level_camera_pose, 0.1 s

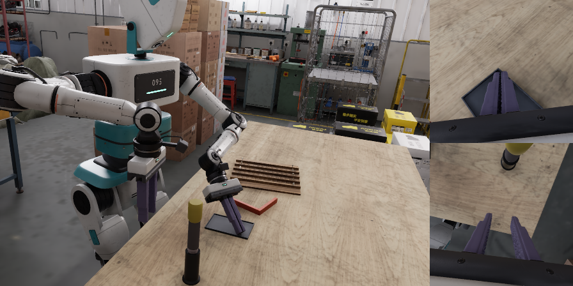R -141 501 804, -1 100 0, -23 0 -97, 38. L 128 658 989, 43 64 -63, -82 0 -57, 3. Base. Camera 678, 2 35 94, 100 -7 0
R465625451499600500477500403038 L532665497543564437418500443003 B500500500

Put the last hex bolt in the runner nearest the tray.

L532665497543564437418500443000
